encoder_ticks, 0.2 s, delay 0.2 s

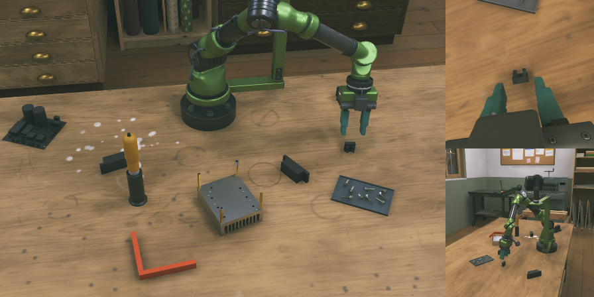R joints -26 42 55 103 -73 72 90, 218 380 76, 20 -3 -98, -13 -99 1, 43. Camera 1372 -139 1070, -74 10 -66, 13 99 0
1757,2522,2672,3215,1214,2870,3076,43

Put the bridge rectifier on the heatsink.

1871,2604,2747,3142,1330,2906,2894,43
